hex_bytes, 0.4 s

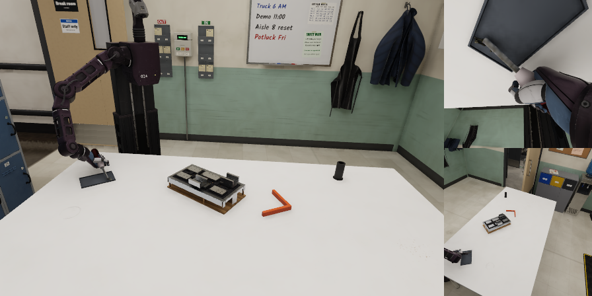R -546 613 1203, 82 8 57, -24 95 21, 0, tips 30 53 86, 16 29 60, 5 28 60, -7 24 56, -18 24 54. Base. Camera 671, 1 41 91, 100 -2 0

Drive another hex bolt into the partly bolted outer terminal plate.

8796F089C831901AA9FFF800800800800800800800800800800800800800800800800800800
